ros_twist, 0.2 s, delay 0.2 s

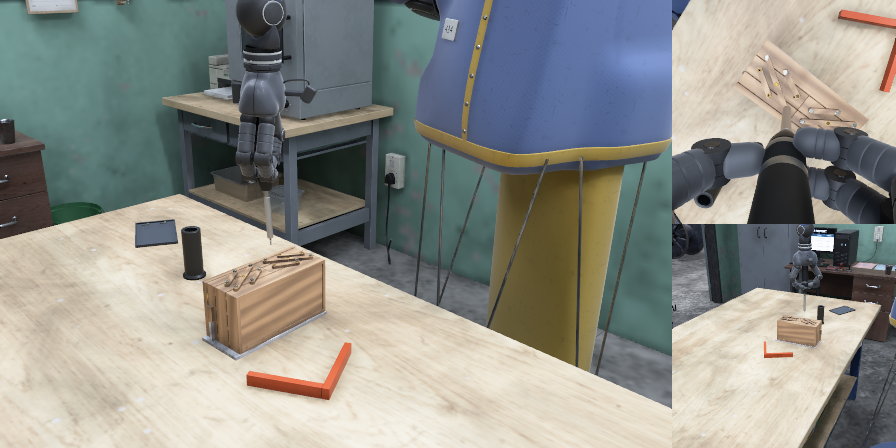R 617 111 273, 0 -4 -100, 56 83 -3, 15, tips 0 -24 159, 15 15 158, -15 13 160. Base. Camera 939 1100 593, -39 -85 -37, -91 41 0

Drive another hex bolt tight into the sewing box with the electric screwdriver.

twist: {linear: {x: 0.001, y: 0.005, z: -0.009}, angular: {x: 0.00, y: 0.00, z: 0.00}}
gripper: {position: 0.000}
thumb: {thumb_x: 0.000, thumb_y: 0.000, thumb_z: 0.000}
index: {index_x: 0.000, index_y: 0.000, index_z: 0.000}
middle: {middle_x: 0.000, middle_y: 0.000, middle_z: 0.000}
cmd_vel: {linear: {x: 0.000, y: 0.000}, angular: {z: 0.00}}
